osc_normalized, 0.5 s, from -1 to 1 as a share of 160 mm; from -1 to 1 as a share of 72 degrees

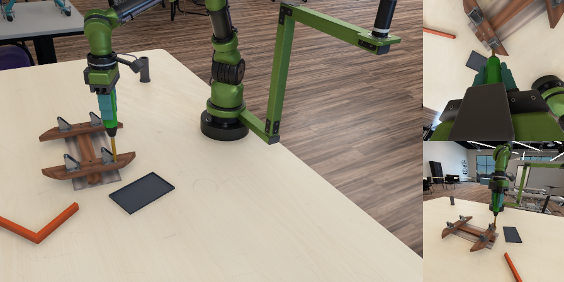R 408 93 203, 0 0 -100, -50 -87 0, 33. Camera 602 977 674, -42 -74 -54, -88 47 3

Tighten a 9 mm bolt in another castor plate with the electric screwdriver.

[0.000, -0.001, -0.003, 0.000, 0.000, 0.000, 1.00]
